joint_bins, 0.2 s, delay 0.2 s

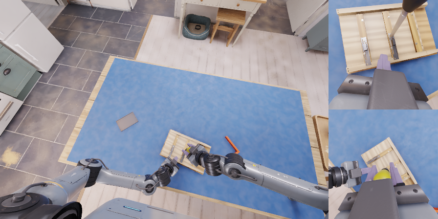R joints 49 57 -104 128 -19 -40 64, 288 -108 182, 28 42 -87, 84 -54 1, 37. L joints 9 18 -96 91 38 -49 30, 222 -64 39, 49 -31 -82, -53 -85 0, 0. Torso joints 744. Base. Camera 215 12 931, 35 8 -93, 21 -98 0

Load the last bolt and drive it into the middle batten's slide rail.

128 128 128 128 128 128 128 0 128 128 128 128 128 128 128 0 128 128 128 128
